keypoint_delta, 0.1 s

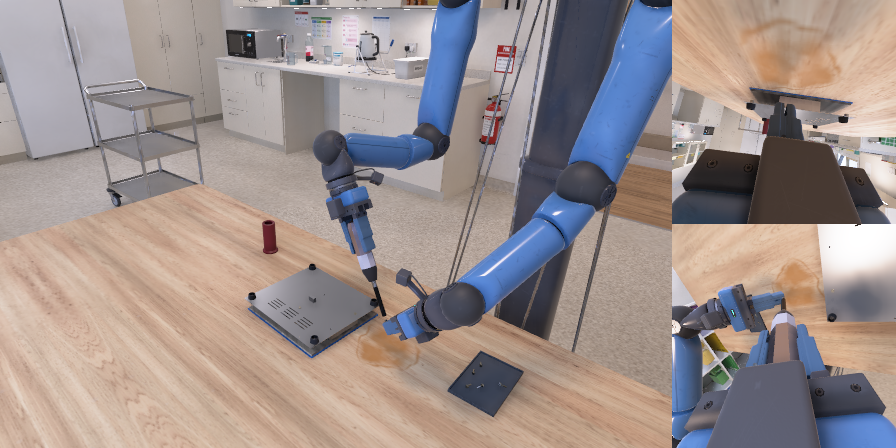R 56 472 858, 31 87 -39, -54 50 68, 33. L 119 626 778, -46 68 57, -78 0 -63, 2. Base. Camera 694, 0 44 90, 100 0 0

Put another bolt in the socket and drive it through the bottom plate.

R501504500494506505505496492 L500500500504500503497500497 B500500500
